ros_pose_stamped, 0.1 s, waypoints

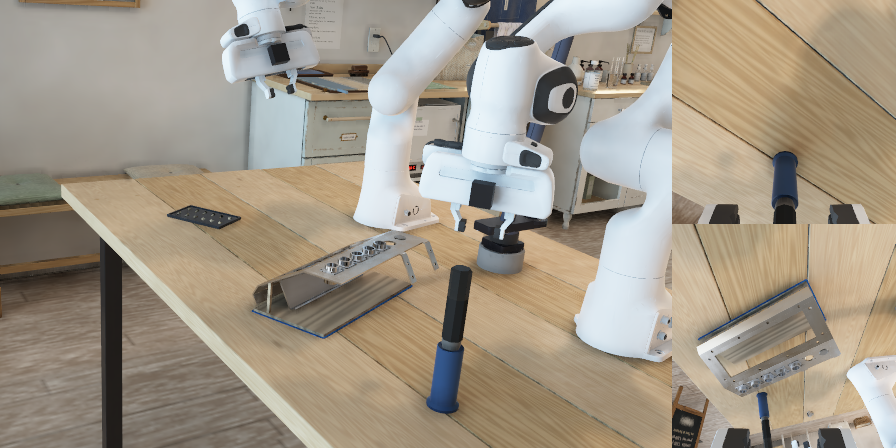R 432 -265 351, -15 42 -90, -98 7 19, 34. L 392 306 236, 0 -1 -100, -61 79 -1, 46. Camera 1229 1119 595, -54 -78 -31, -83 55 8
right_pose: {position: {x: 0.4317, y: -0.2652, z: 0.3507}, orientation: {x: -0.650, y: 0.725, z: 0.210, w: 0.088}}
right_gripper: {position: 0.0343}
left_pose: {position: {x: 0.3920, y: 0.3061, z: 0.2361}, orientation: {x: 0.324, y: -0.946, z: 0.007, w: 0.003}}
left_gripper: {position: 0.0457}

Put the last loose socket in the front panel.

right_pose: {position: {x: 0.4317, y: -0.2646, z: 0.3509}, orientation: {x: -0.650, y: 0.725, z: 0.210, w: 0.088}}
left_pose: {position: {x: 0.3813, y: 0.4085, z: 0.2375}, orientation: {x: 0.427, y: -0.904, z: 0.004, w: 0.003}}
